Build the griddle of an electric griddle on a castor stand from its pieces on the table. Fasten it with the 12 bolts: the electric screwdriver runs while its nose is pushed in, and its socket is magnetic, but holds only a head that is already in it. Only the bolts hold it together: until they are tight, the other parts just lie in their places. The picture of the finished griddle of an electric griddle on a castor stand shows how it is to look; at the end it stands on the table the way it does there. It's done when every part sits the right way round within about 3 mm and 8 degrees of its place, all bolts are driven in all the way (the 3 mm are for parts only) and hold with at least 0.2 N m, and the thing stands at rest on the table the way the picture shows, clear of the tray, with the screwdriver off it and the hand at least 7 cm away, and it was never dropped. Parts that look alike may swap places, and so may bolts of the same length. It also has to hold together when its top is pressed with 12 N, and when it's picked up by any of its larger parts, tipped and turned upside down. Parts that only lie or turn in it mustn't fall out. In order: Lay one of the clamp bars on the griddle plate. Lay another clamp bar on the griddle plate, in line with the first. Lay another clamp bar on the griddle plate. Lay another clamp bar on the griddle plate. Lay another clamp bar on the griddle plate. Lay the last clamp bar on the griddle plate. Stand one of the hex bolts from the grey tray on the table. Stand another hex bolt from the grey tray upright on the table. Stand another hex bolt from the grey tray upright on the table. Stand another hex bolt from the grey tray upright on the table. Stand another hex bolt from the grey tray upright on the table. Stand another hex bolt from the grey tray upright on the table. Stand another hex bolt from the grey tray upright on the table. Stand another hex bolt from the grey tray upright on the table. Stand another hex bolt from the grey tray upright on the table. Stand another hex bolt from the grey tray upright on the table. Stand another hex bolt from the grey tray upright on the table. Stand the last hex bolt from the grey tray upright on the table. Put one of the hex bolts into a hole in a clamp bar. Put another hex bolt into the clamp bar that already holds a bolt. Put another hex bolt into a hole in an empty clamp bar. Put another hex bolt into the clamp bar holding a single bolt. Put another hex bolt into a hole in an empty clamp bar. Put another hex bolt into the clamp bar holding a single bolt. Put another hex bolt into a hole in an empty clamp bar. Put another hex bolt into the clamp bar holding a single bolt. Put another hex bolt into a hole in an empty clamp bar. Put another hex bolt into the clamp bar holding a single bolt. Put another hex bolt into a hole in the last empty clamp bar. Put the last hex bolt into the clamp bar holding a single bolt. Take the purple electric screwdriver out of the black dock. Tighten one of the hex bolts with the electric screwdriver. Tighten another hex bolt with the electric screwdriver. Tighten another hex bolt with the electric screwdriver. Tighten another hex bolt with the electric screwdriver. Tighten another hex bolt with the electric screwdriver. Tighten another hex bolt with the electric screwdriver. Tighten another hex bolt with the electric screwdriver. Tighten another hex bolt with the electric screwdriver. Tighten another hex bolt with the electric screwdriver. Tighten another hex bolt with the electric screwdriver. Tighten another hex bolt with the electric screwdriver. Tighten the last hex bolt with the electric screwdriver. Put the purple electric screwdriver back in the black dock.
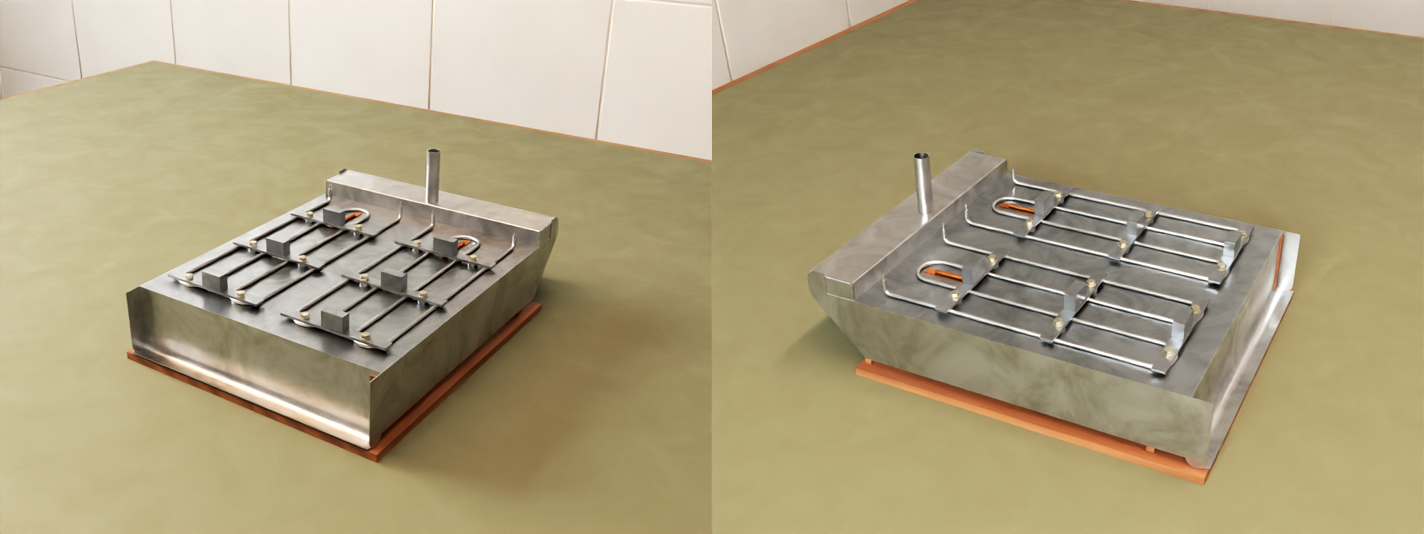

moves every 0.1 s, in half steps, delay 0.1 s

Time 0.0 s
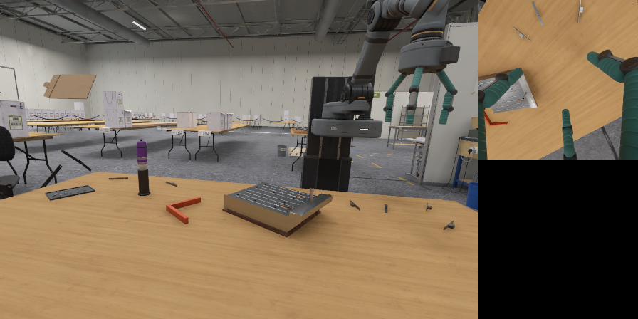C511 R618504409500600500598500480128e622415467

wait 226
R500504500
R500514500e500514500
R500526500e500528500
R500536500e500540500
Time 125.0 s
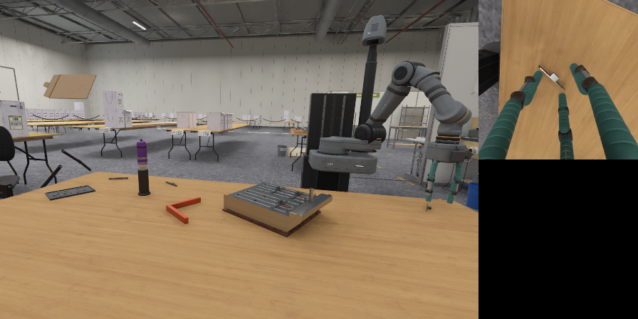C511 R682570451500600500576500435062e668457492

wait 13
R500500500500500500467
R500504500
R501510498
R502518497
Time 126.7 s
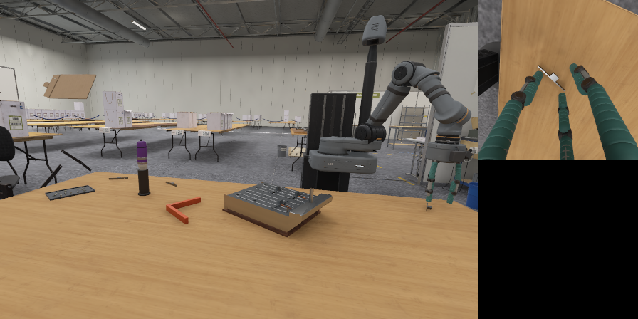C511 R682571451500600500576500435056e668457492

R504524495497500500500
R502524497
R503520500
R501516498
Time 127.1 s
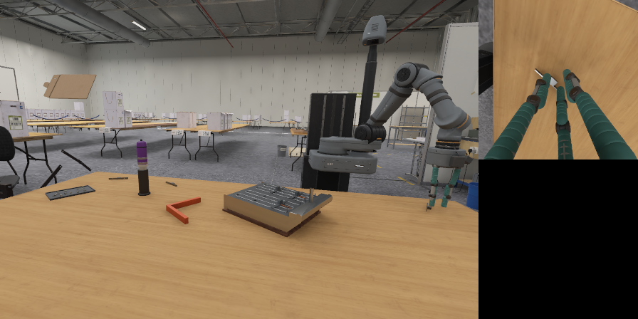C511 R683576450500600499576500435029e670459489

R500516500
R500512500
R499506502
R498502503
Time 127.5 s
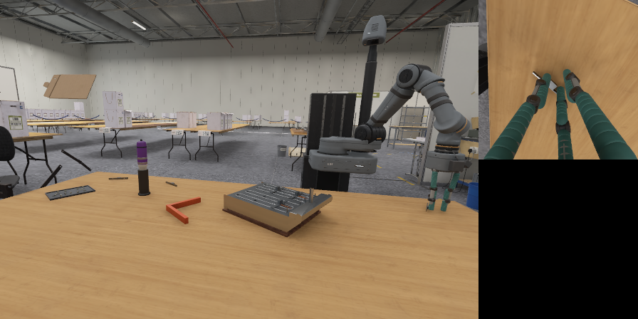C511 R683579450500600499576499435029e670460488

R496500505
hold
hold
hold
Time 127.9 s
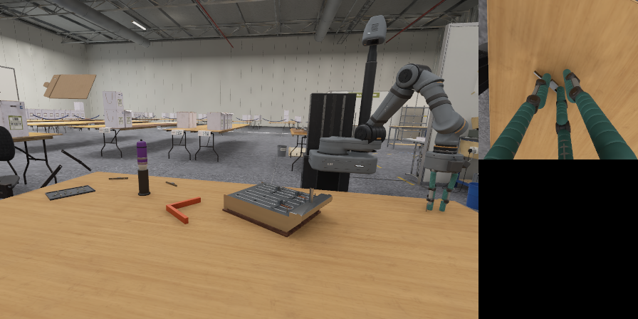C511 R682579451500600499576499435029e670460488

hold
hold
hold
hold
hold
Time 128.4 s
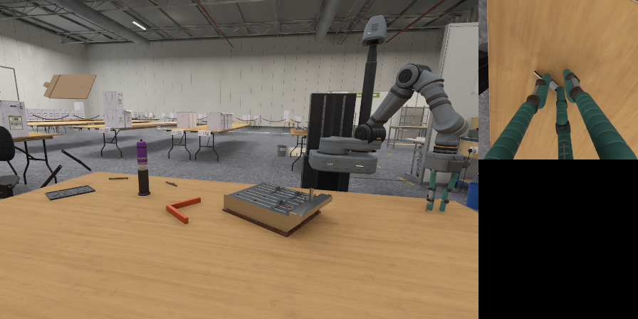C511 R682579451500600499576499435029e670460488

hold
R500500500500500500491
hold
hold
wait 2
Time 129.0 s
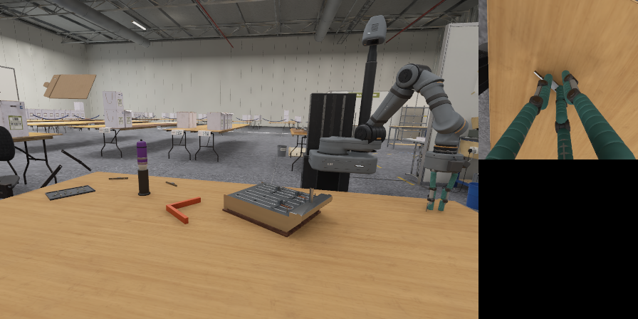C511 R682579451500600499576499435022e670460488

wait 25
R500500500500500500493
R500496500
R500492500
R500486500500500500504
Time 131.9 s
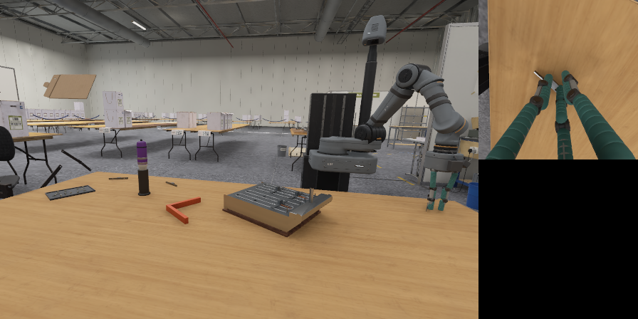C511 R682578451500600499576499435021e670460488

R500480500
R497470500
R496464499
R483468500496500495500
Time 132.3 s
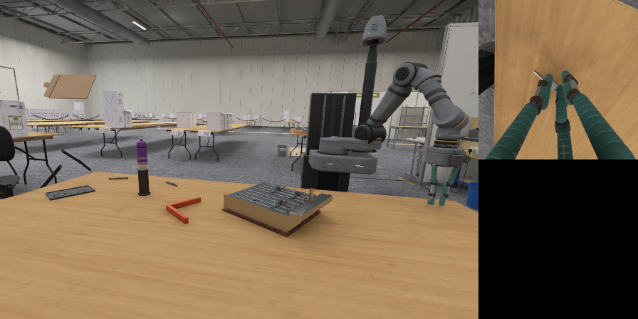C511 R682572451500600498576499435021e668457492

R468478499493500490500
R448488499489500484500
R432496497486500482500
R425500496484500481500
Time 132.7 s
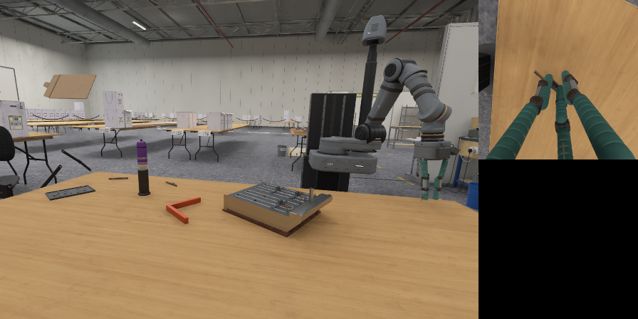C511 R671569451511599490575485435021e658452498

R428502496484500481500
R430502497484500481500e452498504
R428502496484500481500
R425502496482498481500e444510491
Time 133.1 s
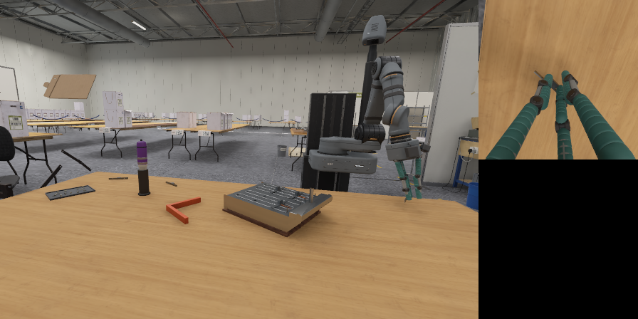C511 R657569450525595479571468438021e649451499

R420502493483498480500
R411502496480498477500e411528486
R399502494476500475500e392540491
R399500494476500472500
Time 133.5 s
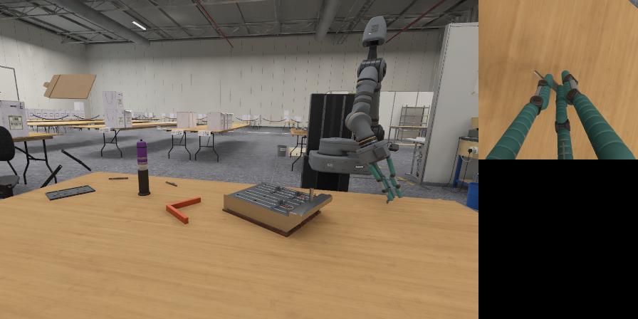C511 R639569449540585465564447444021e633454496

R400500497478498473500
R398504493478500473500e359560494
R398506493476500472500
R400506497475500474500
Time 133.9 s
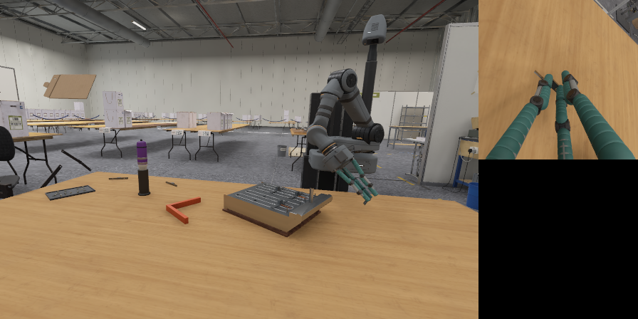C511 R613569447559563450548423458021e595470493

R404504495478502476500
R419502494481502478500
R438502496486500482500
R458506496490500487500
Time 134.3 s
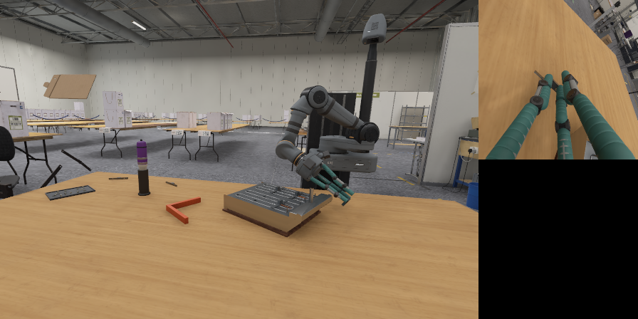C511 R595570447568545442534411471021e572485494

R474514495493502492500
R488520499
R497522500
R500520500
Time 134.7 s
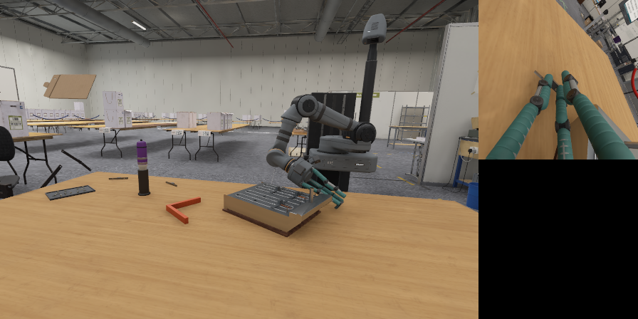C511 R591574446569540440530408473021e566492495

R500514500
R500510500
R500506500
hold
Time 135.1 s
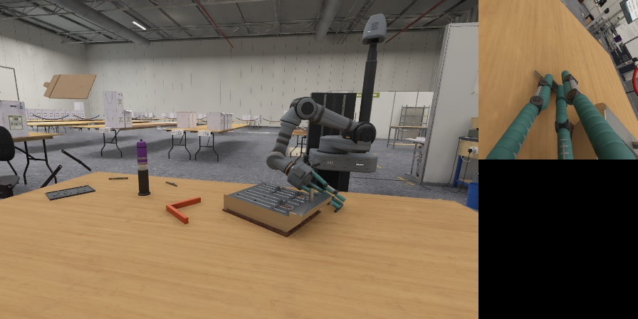C511 R591576446569541440530409473021e565493494

hold
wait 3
R500500500500500500515
R500500500500500500509
hold
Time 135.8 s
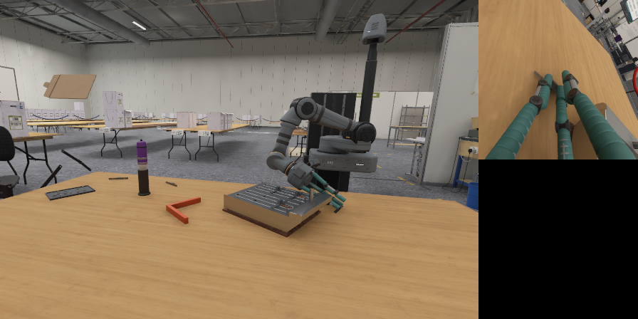C511 R591576446569541440530409473026e566493494

hold
hold
R500496500
R500490500
R502484501
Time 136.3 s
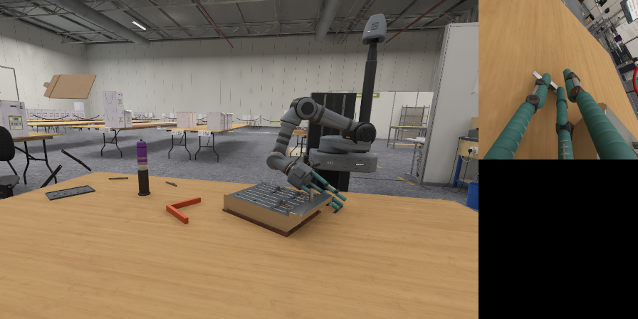C511 R591576446569541440531409473030e566492494

R503480500500498503500
R500484500501498508500
R500492500505498514500
R500494500507496520500
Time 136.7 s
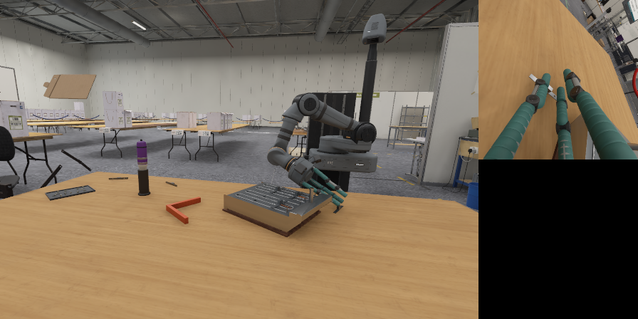C511 R592573446568543441534410473030e568488494

R500494500508494526531
R500496500511492528500
R500496500512490531500
R500496500513490532500
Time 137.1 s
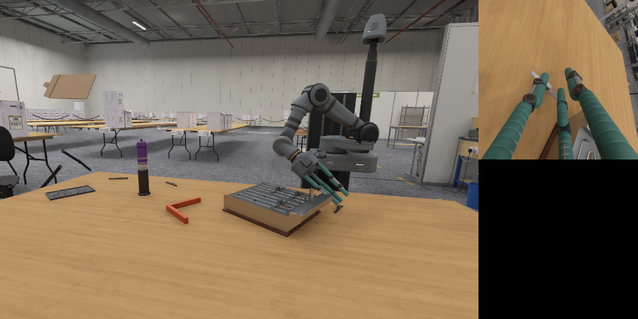C511 R592571446561559447550420469042e578479493

R500496500513490532500
R500496500514488531500
R498496499514488531500
R498496499514488531500
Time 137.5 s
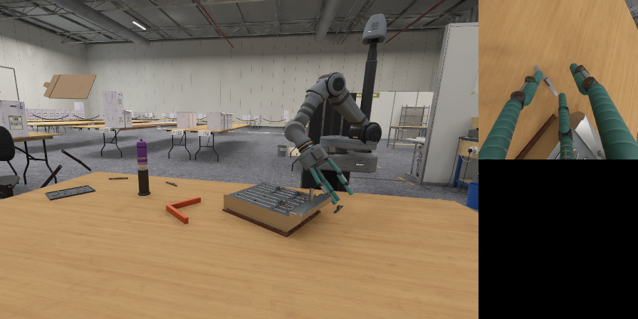C511 R592570446546579460573440466061e596467490

R502496501516486529500
R501496498516486529500
R501496498517486530500
R500496500518486529500
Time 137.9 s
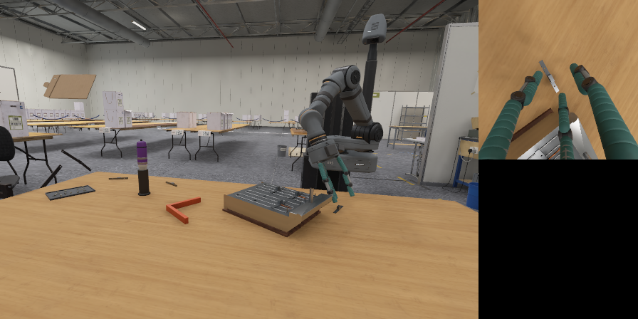C511 R592570446530592474587463469061e608462488

R500498500518486529500
R500498497518486526500
R501498498518486523500
R498498499516488522500
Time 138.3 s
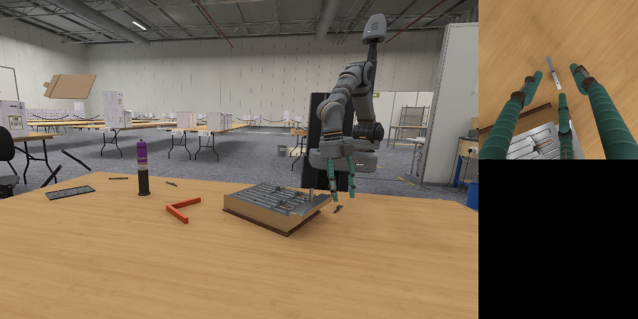C511 R592569446513599490596485475061e618460485

R498498499514490518500
R501500498509494512500
R500506500505496506500
R500508500
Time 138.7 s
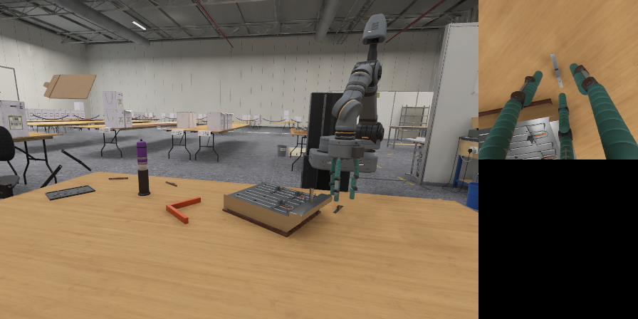C511 R592569446502600499598498480061e621460483

R501508498
R500506500
hold
hold
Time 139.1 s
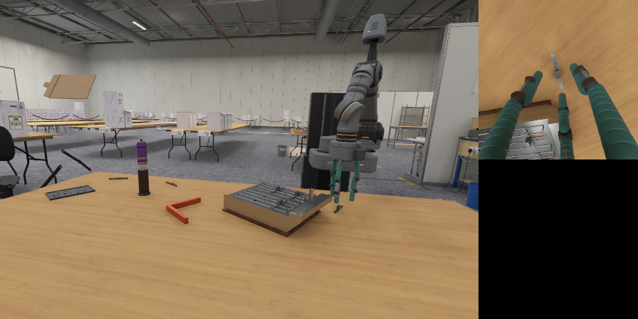C511 R592570446501600500598499481061e621460482

hold
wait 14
R500502500502500501460
R500506500
R500510500
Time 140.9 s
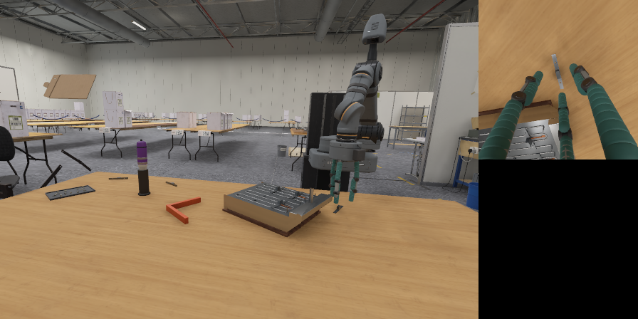C511 R592571446500600500598500481051e621461481

R498516499501498498500
R497520498
R497520498
R500516500502500501500
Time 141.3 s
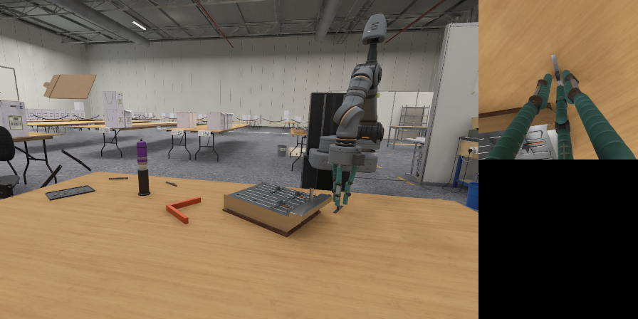C511 R591575445501600501598499482022e619463479

R502514501
R500516500500500500500
R499514502
R500508500
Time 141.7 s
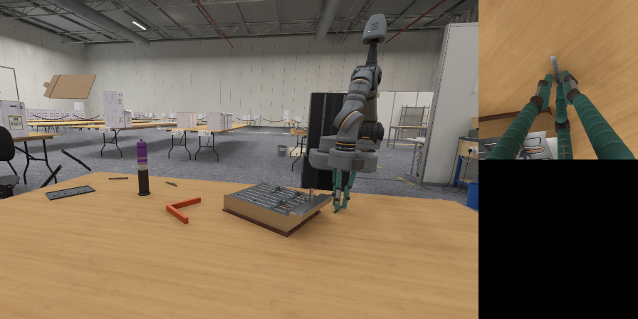C511 R591578446501600502598499482021e618464478

hold
hold
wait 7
R500500500500500500478
hold
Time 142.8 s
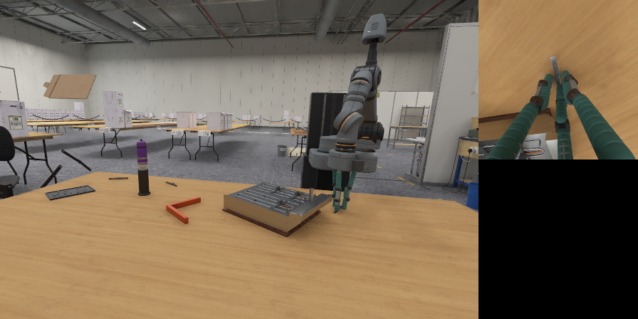C511 R592579445501600502598499482021e618465478

hold
hold
hold
hold
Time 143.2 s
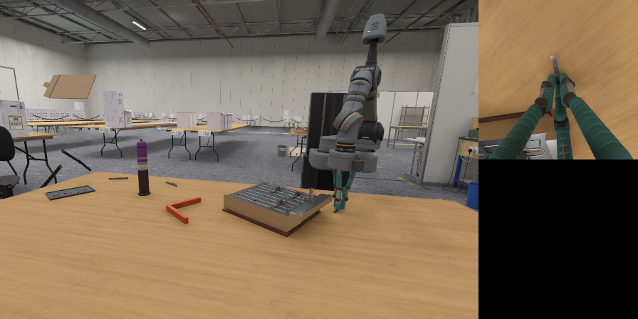C511 R592579445501600502598499482010e618465478

hold
hold
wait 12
R500496500
R499490502
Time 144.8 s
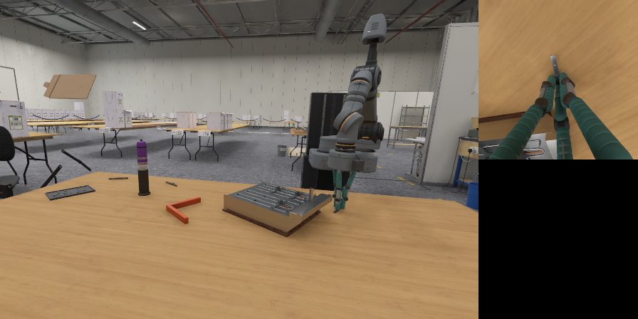C511 R592578445501600502598499482010e618464478

R499482502
R500472500
R500462500
R500454500
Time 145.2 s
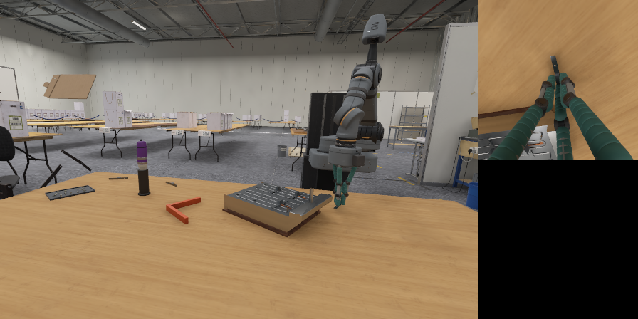C511 R592574446501600501598499482010e619463479

R500444500
R500434500501502498500
R496436499501506498500
R490446497501512498500
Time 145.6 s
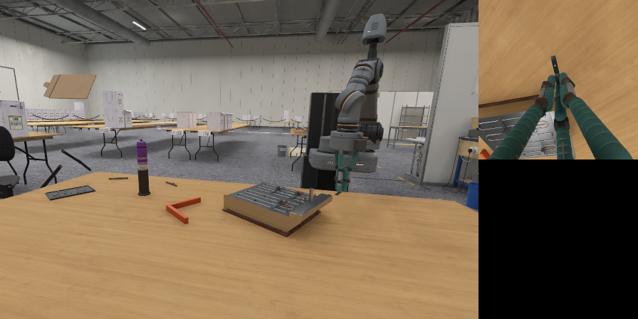C511 R591560445501600501598499481010e623457484

R482466497500520500500
R479482494500526500500
R475492494502532501500
R470498493502536501500e484514491
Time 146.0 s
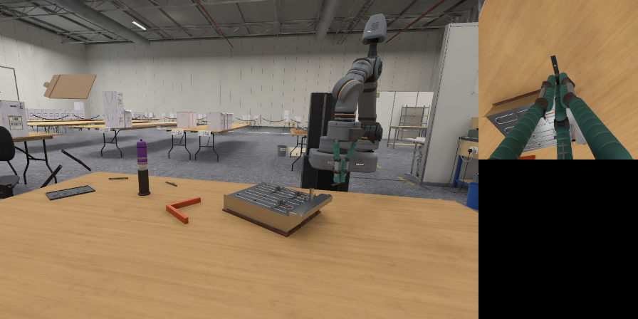C511 R587553444501600502592500462010e621456484

R469500494500536500500
R471500496499538502500
R470500493499538502500
R470500493499536502500
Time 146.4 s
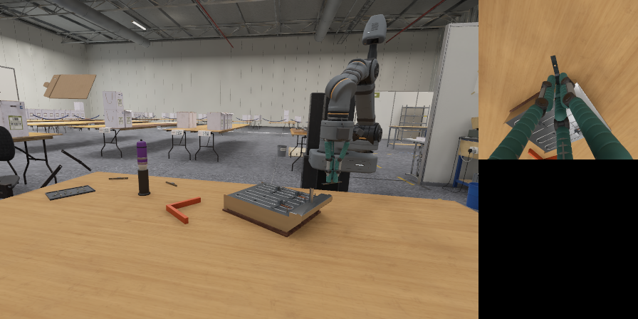C511 R580553443501600501578500437010e617458482

R470500493499536502500
R469500494499536502500
R469500494500536500500
R469500492500538500500
